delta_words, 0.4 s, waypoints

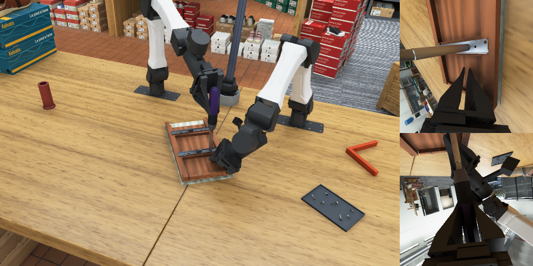R 58 543 864, 41 42 -81, 89 1 46, 27. L 64 692 815, -68 73 8, 72 69 -12, 8. Camera 725, 2 59 81, 100 -3 0

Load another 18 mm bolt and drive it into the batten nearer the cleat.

R right 2 up 16 near 5 tipnear 2 tipright 1 close 10 L right 0 open 1
